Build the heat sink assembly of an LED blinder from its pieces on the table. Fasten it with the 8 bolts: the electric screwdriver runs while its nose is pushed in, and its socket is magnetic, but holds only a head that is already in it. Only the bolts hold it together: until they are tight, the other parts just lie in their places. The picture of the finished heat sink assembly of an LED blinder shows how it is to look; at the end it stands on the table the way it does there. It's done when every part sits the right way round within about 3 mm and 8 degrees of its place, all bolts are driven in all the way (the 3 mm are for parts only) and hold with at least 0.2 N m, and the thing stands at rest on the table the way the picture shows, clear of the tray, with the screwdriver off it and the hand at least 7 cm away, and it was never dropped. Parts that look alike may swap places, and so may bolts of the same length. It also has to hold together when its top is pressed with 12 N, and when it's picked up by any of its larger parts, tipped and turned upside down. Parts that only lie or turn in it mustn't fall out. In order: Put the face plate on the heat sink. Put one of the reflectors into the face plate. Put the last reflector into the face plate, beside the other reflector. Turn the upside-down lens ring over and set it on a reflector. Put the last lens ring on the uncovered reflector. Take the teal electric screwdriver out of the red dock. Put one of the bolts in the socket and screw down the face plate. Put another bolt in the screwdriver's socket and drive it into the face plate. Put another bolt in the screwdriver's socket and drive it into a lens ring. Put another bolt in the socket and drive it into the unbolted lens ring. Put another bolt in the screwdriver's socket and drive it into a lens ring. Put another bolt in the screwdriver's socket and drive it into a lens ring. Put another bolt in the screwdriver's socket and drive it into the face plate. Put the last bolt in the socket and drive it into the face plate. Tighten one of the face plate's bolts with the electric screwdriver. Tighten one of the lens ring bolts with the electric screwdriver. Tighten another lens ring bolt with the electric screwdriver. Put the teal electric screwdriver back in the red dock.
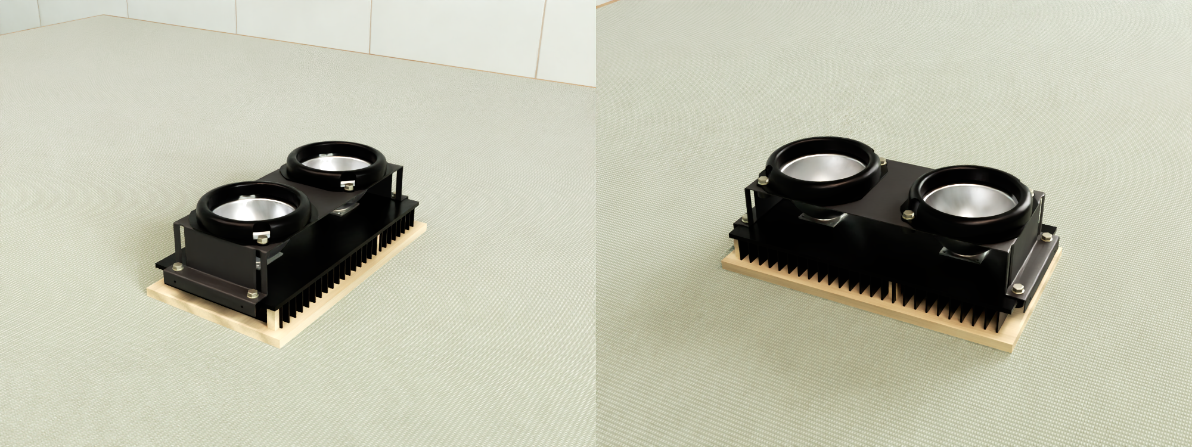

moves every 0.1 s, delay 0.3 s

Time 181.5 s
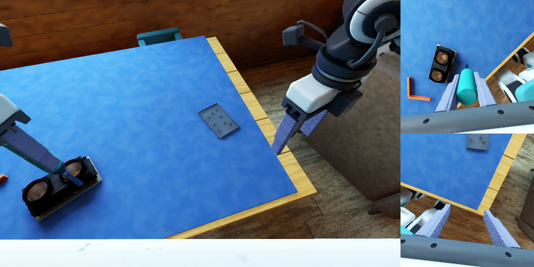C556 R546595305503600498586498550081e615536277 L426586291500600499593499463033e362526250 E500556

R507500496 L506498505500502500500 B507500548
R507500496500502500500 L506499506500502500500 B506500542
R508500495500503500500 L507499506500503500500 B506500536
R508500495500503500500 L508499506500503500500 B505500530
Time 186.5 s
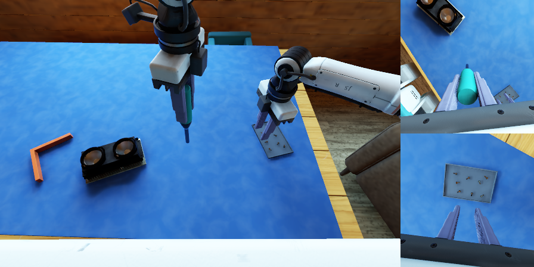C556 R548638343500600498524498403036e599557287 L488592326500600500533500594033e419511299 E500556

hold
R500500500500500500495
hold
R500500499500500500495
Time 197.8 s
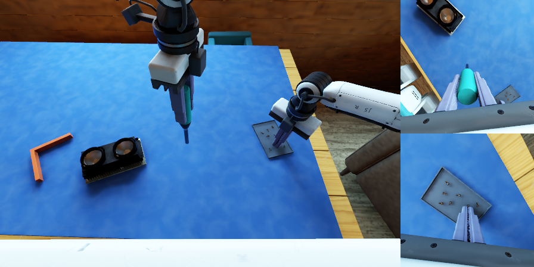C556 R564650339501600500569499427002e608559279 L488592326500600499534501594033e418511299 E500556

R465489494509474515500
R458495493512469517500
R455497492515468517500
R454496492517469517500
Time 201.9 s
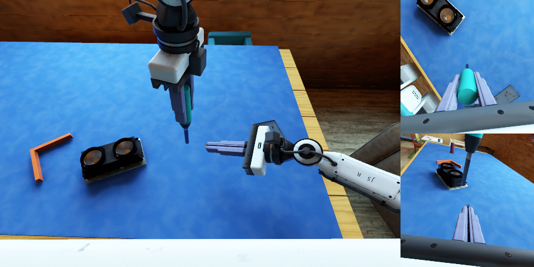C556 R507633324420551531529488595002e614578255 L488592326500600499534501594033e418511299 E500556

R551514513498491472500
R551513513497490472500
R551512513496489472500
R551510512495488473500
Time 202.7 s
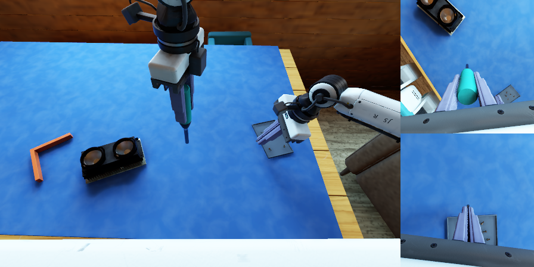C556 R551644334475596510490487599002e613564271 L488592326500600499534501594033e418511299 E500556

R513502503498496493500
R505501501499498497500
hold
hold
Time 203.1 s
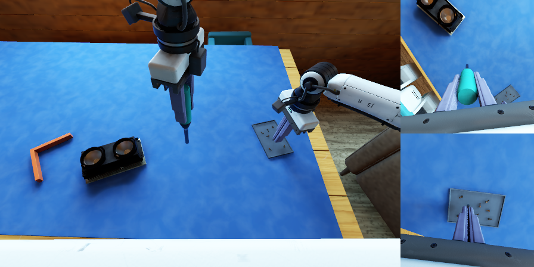C556 R565646338498600502477498597002e607562278 L488592326500600499534501594033e418511299 E500556

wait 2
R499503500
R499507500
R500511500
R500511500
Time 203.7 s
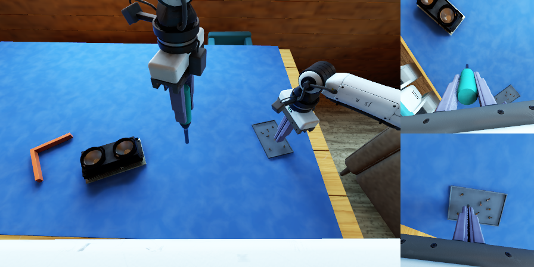C556 R566646338499600501476499597002e607561279 L488592326500600499534501594033e418511299 E500556

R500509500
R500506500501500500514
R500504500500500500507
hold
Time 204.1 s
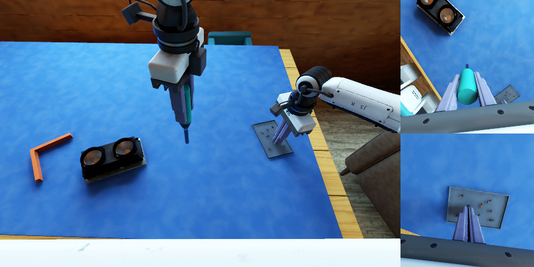C556 R566650338499600501476499597002e606563279 L488592326500600499534501594033e418511299 E500556

hold
hold
hold
hold
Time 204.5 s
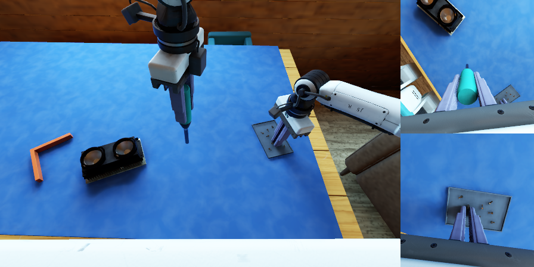C556 R566652338499600501476499597008e605564279 L488592326500600499534501594033e418511299 E500556

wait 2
R500497500
R500492500
R500488500
R501488499
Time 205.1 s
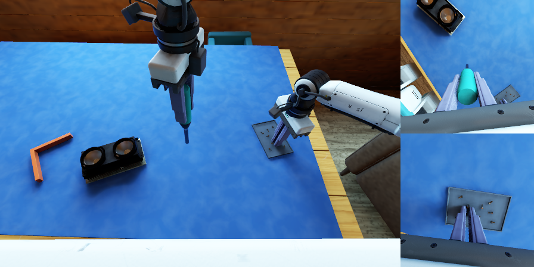C556 R566652338499600501476499597008e605564279 L488592326500600499534501594033e418511299 E500556

R501492499
R500496500
hold
hold
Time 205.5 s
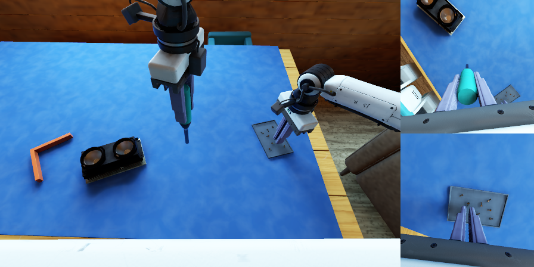C556 R566648338499600501476499597008e606562279 L488592326500600499534501594033e418511299 E500556

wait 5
R500503500501500500500
R499507500501499500500
R500510500
R500511501
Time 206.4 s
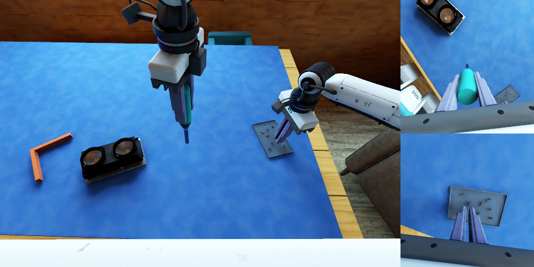C556 R566647338499600501476499597008e606562279 L488592326500600499534501594033e418511299 E500556

R500509501
R500506500
hold
R500501500
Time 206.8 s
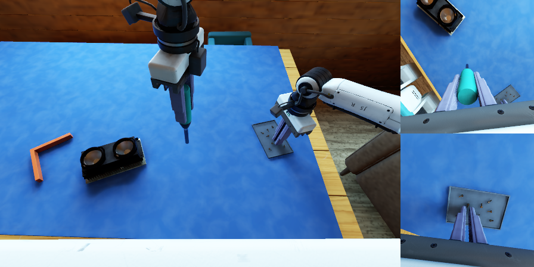C556 R566651338499600502475498597008e605564279 L488592326500600499534501594033e418511299 E500556

hold
hold
hold
hold
R501500500500500500493
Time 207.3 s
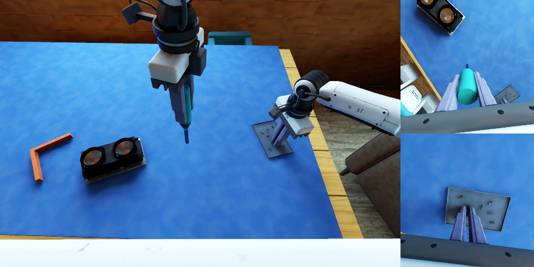C556 R566653338499600502475498597008e605564279 L488592326500600499534501594033e418511299 E500556

hold
hold
hold
hold
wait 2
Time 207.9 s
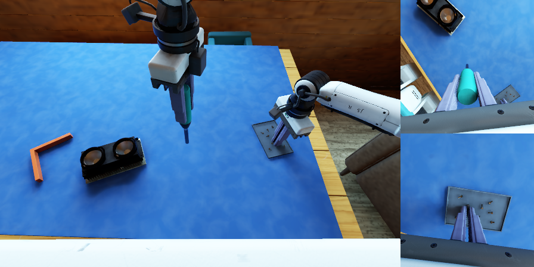C556 R566653338499600502475498597002e605564279 L488592326500600499534501594033e418511299 E500556

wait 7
R500497500 L501500500501499500500
R500492500 L502501501
R499485500 L503502501
R497476500500500501500
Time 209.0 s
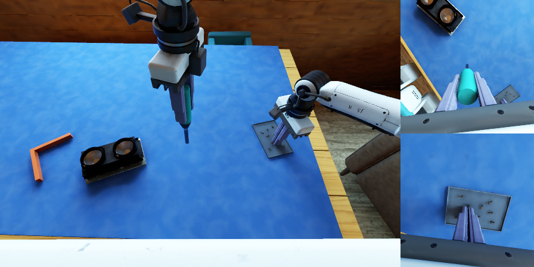C556 R566653338499600502475498597002e605564279 L488592326500600499533501594033e418511299 E500556

R490472499501502504500
R477477496503505510500
R464485493504508516500
R454493490505510521500
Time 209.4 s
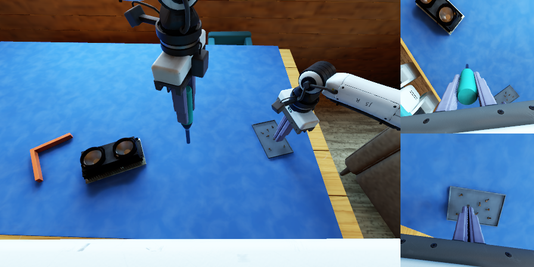C556 R565644338498600503475497597002e607561279 L489593326500600499533500594033e419511299 E500556

R448496489506511524500
R447496489505511526500
R447495489504510526500
R447495489503510526500
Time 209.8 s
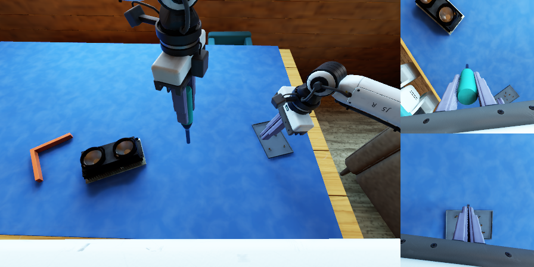C556 R548639335474596511490486598002e611562274 L489593326501600500533500594033e419511299 E500556

R448495488502510526500
R447494487501509527500
R446494487501508527500e493523486
R447495489500507527500
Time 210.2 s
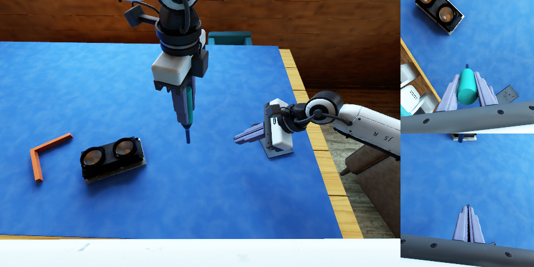C556 R524637331443579523513481597002e614568265 L489593326501600500533500594033e419511300 E500556

R450495490500506527500
R456495491500505524500
R465495492499504519500
R476497494499502514500
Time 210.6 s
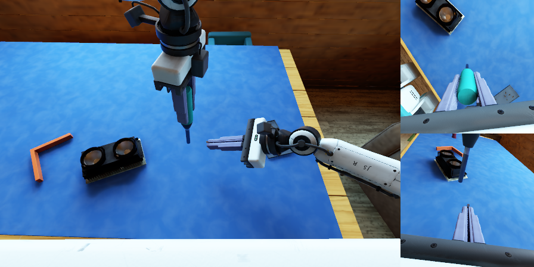C556 R500634326419550531530489595002e611579259 L489593327500600500533500594033e419511300 E500556

R486498496500501508500
R494499498500501503500
hold
R500500499
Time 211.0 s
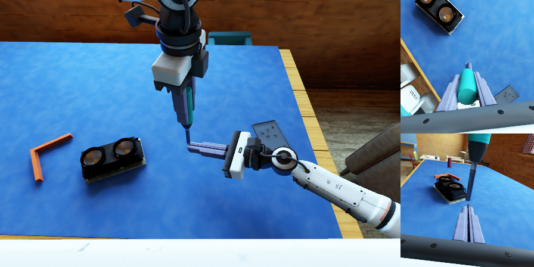C556 R487632323411528535536499593002e601594251 L489593326500600500533500594033e419512300 E500556

hold
hold
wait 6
L499500500
L497503501
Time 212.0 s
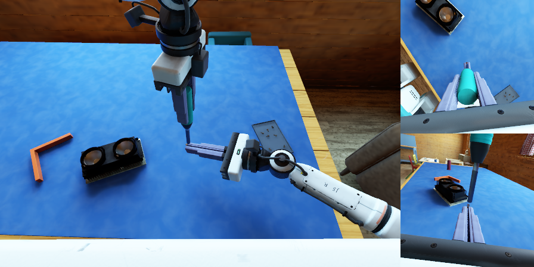C556 R486632323411527536537499593002e599595250 L489593326500600500533500594033e419512300 E500556

L495505501
L496505501
L498503501
L499502501
L500502500
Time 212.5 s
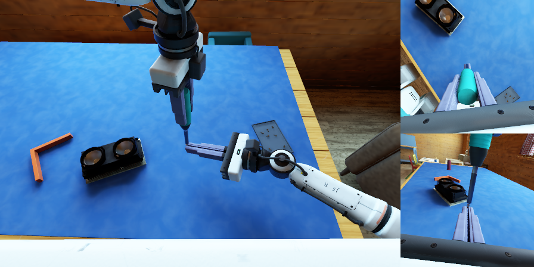C556 R486632323411527536537499593002e599595250 L487595327500600500533500594033e418512300 E500556

L500502500
R500499500 L500501500500509500500
L500500500500525500500
L500500499500535500500
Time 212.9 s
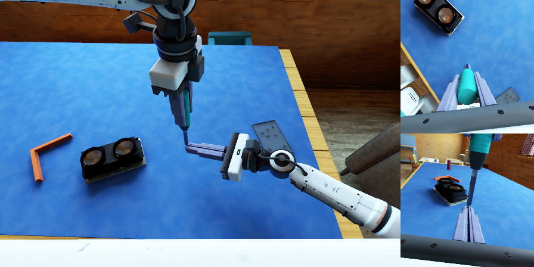C556 R486632323411527536537499593002e599595250 L487596327500600500533500594033e418513300 E500556

L500501499500538500500
R500498500501500501500 L500501499500539500500
L500501499500540500500
R500498500500500501500 L499501499500539501500
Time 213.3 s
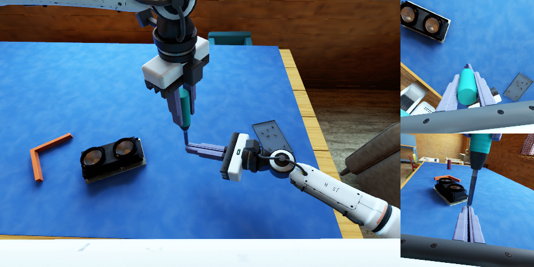C556 R486632323411528536537499593002e599595250 L488596327501600499567500575033e418515300 E500556

L499501499500539501500
L500501499500539500500
R500498501 L500501499500539500500
L500501499500539500500e501502501
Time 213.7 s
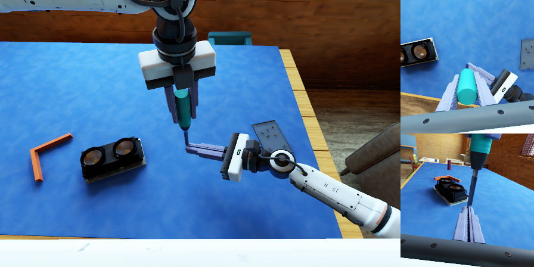C556 R486632323411527536537499593002e599595249 L489596326500600499597500524033e417517301 E500556

L500502499499539500500
L500501500499539500500
L500502500500539500500
L500501500500530500500
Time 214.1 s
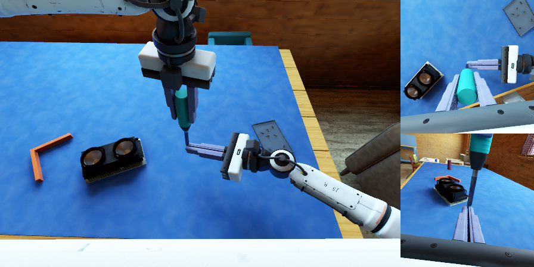C556 R486632323411527536537499593002e599595249 L489597325500600499594500465033e416519301 E500556

L500501500500515500500
hold
hold
hold
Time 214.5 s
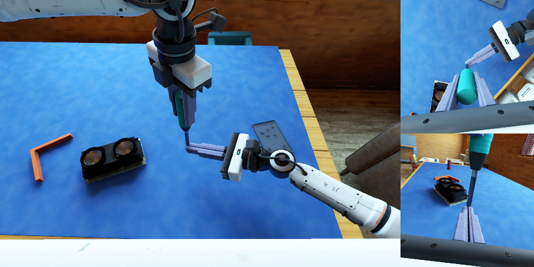C556 R486632323411527536537499593002e599595250 L489597324500600499566499425033e416521301 E500556

hold
L499501500500489500500
L498502501500473500500
L498502501500462500500
L499501500500459501500
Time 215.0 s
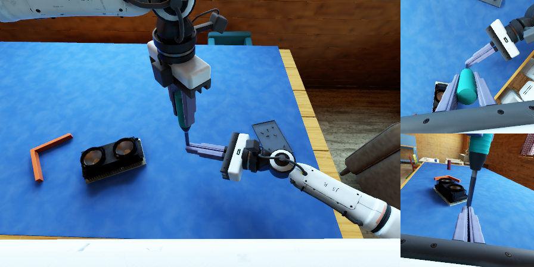C556 R486632323411527536537499593002e599595249 L489597324500600499566499425033e416521301 E500556

L500501499500460501500e503493499
L500501499500460500500
L500501500500459500500
L500501500500459500500
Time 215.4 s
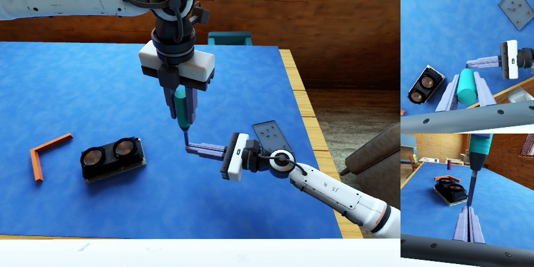C556 R486632323411527536537499593002e599595249 L489597325500600499595500470033e416520301 E500556

L501501500500460501500
L502500499500460501500
L501500499500459500500
L500501500501459500500
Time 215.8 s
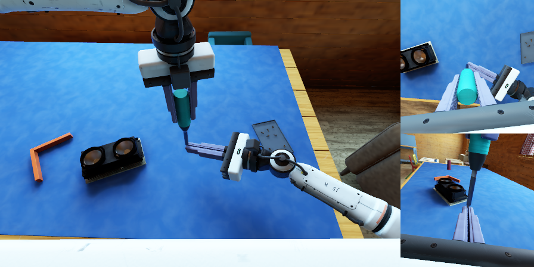C556 R486632323411527536537499593002e599595250 L489597326501600499596500529033e416518300 E500556

L500500500500460500500
L500499500500461500500e504492499
L500500500500471500500
hold
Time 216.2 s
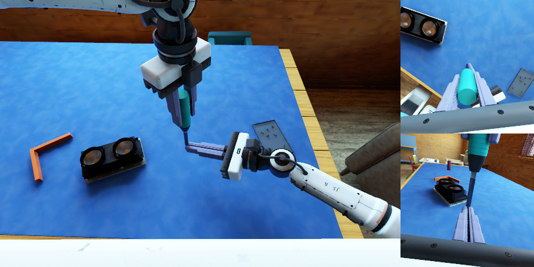C556 R486631323411527536537499593002e599595250 L488597327500600500556500583033e417515300 E500556

hold
L500499500500500500500
hold
hold
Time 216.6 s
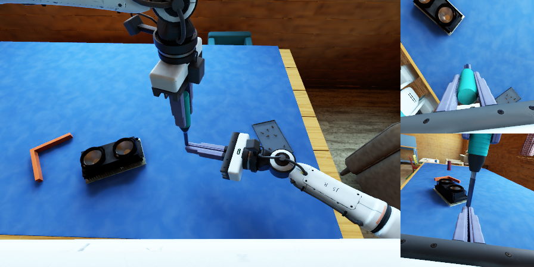C556 R486631323410527536537499593002e599595249 L487597327501600500533500594033e418514300 E500556

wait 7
L500499500500500501500
R500501500500500500514
R500501500500500500508
hold
hold
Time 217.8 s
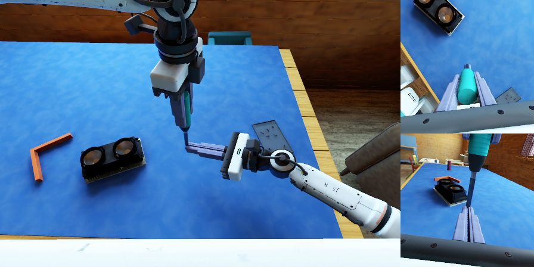C556 R486631323410527536537499593002e599595249 L487597327500600500533500594033e418514300 E500556

L500497500
L500492500
R502499499 L500488499
R507497497 L500486500
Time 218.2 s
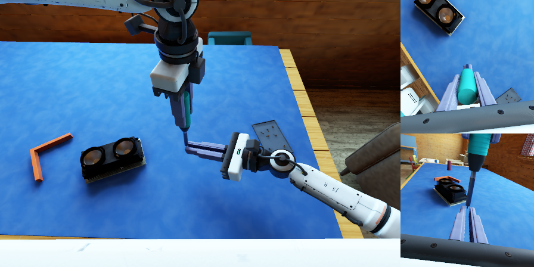C556 R486632323410527536537499593010e599596249 L487597327500600500533500594033e418514300 E500556

R512496495 L498489500
R513496495 L492494501500499500500
R513497498499500499500 L482500501
R513501502496500496500 L469504501500499500500
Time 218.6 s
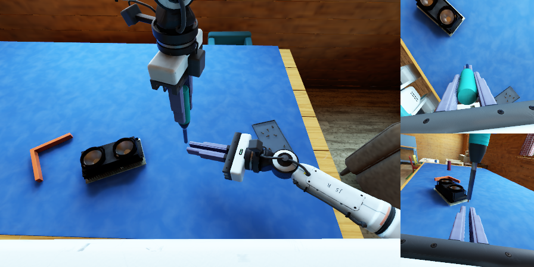C556 R488631322411527536537499593010e600595249 L487592327500600500533500594033e418512299 E500556

R517505507492501492500 L459505501499498500500
R527508514487503487500 L453505500499498500500
R538510518484505483500 L451505500
R546513520481506480500 L450505500500498501500e464503479
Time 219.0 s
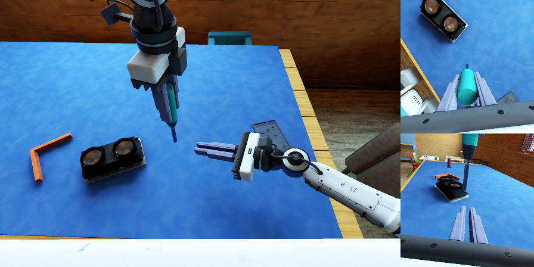C556 R494631322412532535537502593010e605591248 L477593327500600500532500595033e411512297 E500556

R551515520480508479500 L456508500
R553515521481510478500 L468516500500499500500
R553514522482511477500 L480521500
R551513523482511477500 L491518500
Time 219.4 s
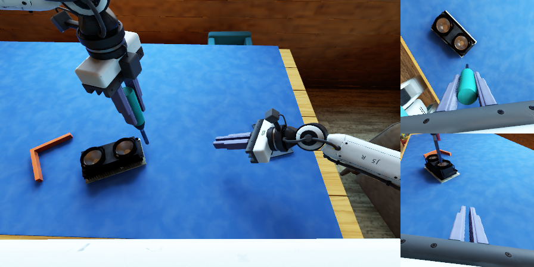C556 R514636331430565528549515586010e614572263 L453596328500600500529500596033e391515287 E500556

R551512521483512476500 L497512499
R551511520485513475500
R550510519487513476500 L501500500
R546509518489512478500
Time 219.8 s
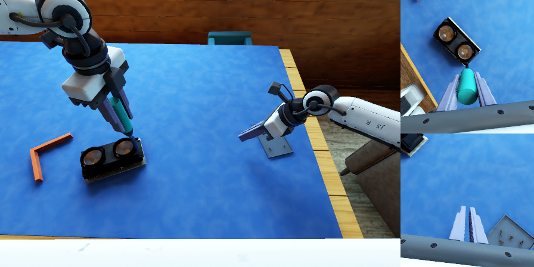C556 R534642339456588518566518573010e612566270 L448604328500600499528501596033e387518285 E500556

R537507515492509481500
R525505511495506487500
R514503506497504492500
R506502502
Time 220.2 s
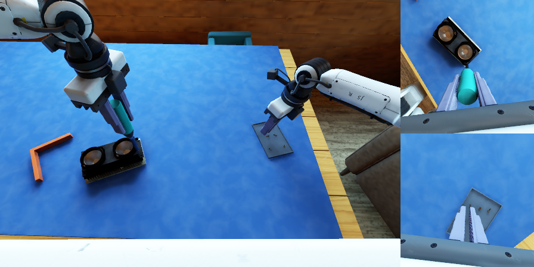C556 R556646348491599505582505557010e603562282 L448605328500600499528501596033e387519286 E500556

hold
hold
hold
hold
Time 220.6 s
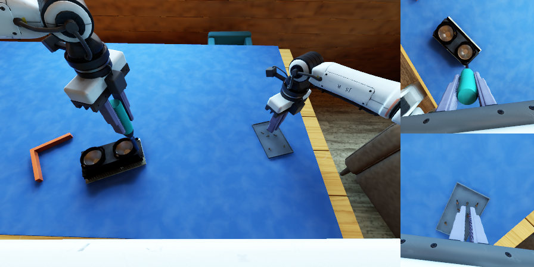C556 R561647350501600501585499553010e598561287 L448605328500600499528501596033e387519286 E500556

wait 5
L500502500
L501506500
L502511501
L503516501
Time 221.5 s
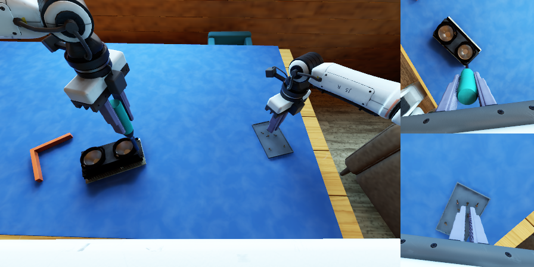C556 R561647350501600501585499553010e598561287 L448605328500600499528501596033e387519286 E500556

L502515501
L501510500
L500505500
L500503500
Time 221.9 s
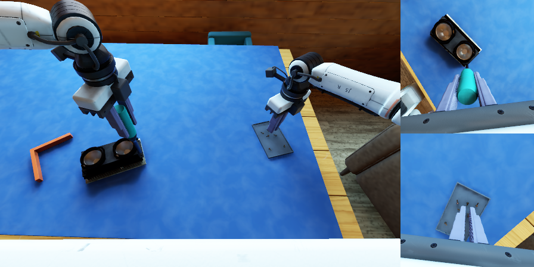C556 R561647350501600501585499553010e598561287 L449611328500600499528501596033e388521287 E500556

L500502500
L500500500
hold
hold
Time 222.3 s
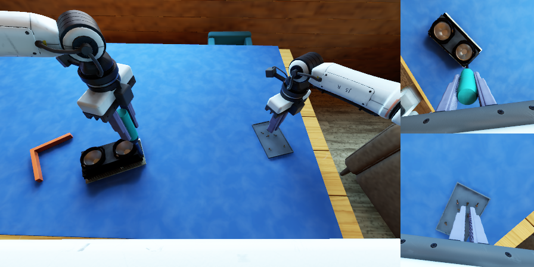C556 R561647350501600501585499553010e598561287 L449614328500600499528501596033e388523288 E500556

hold
hold
L500500500
hold
L500501500
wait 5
L500500500
L499500500
hold
hold
hold
hold
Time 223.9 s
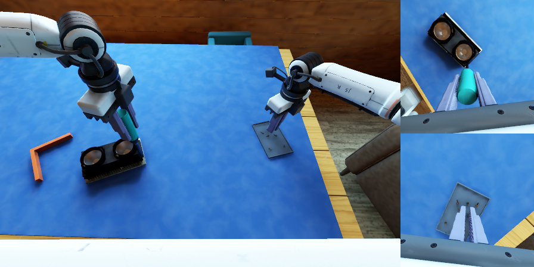C556 R561647350501600501585499553010e598561287 L448614328500600499528500596033e388523288 E500556

hold
L500499501
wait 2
L499499500
hold
L498499500
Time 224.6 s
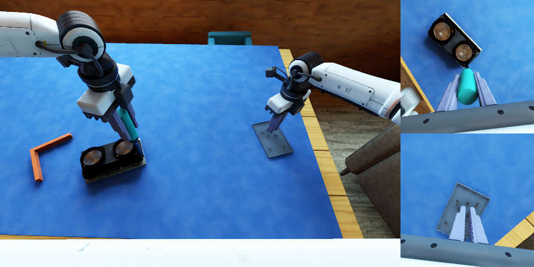C556 R561647350501600501585499553010e598561287 L448614328500600499528501596033e388523288 E500556

L498500500
L499500499
L500500498
L501500499
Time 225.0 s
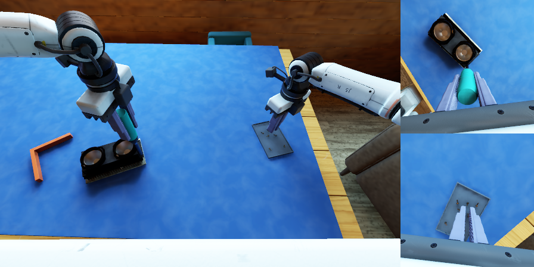C556 R561647350501600501585499553010e598561287 L448614328500600499528501596033e388523287 E500556

L502501500
hold
L501501501
L500501501
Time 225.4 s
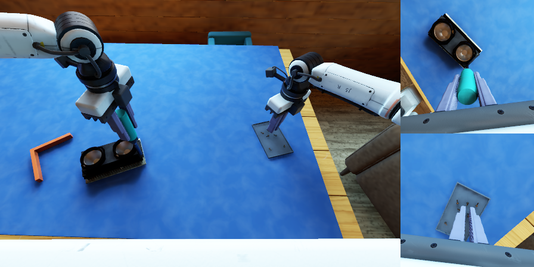C556 R561647350501600501585499553010e598561287 L448614328500600500528500596033e388523287 E500556

L499502501e500498500
hold
hold
L499502501
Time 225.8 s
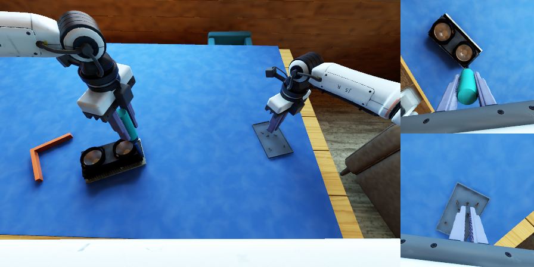C556 R561647350501600501585499553010e598561287 L448614329500600499528501596033e389523288 E500556

L498503500
L498503499
L499502498
L501502499
